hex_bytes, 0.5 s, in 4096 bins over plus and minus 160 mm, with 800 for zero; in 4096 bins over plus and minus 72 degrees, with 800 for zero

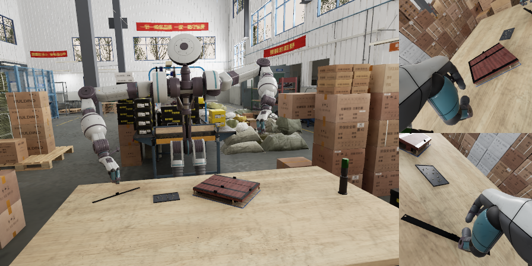R -516 558 1385, 6 100 -7, 59 -9 -80, 5, tips 25 40 131, 27 77 133, 9 54 91. L 406 337 1628, 1 99 -13, 45 11 89, 8, tips 24 -38 133, 26 -79 135, 9 -54 93. Base. Camera 630, -1 19 98, 100 3 0

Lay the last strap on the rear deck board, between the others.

8097EC90B7FB7FC800EE67F87818387E687384280180482F800800800800800800EE0800800800800800800800800800800800800
